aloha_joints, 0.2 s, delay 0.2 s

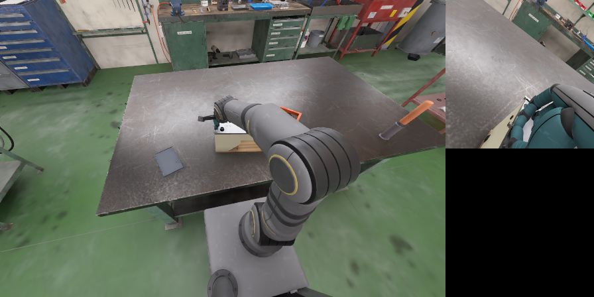R joints 11 0 21 119 -13 25 34, 488 81 908, 3 15 -99, 98 -18 0, 0, tips 15 35 90, 16 44 91, 6 38 52. Torso joints 426. Base. Camera 11 144 1389, 58 -12 -80, -20 -98 0
[0.193, -0.006, 0.374, 2.069, -0.231, 0.432, 0.592, 0.00, 0.015, 0.035, 0.090, 0.016, 0.044, 0.091, 0.006, 0.038, 0.052, 0.426, 0.000, 0.000, 0.000]

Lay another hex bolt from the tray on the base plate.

[0.192, 0.000, 0.374, 2.079, -0.246, 0.417, 0.606, 0.01, 0.015, 0.039, 0.087, 0.017, 0.040, 0.089, 0.006, 0.038, 0.052, 0.426, 0.000, 0.000, 0.000]
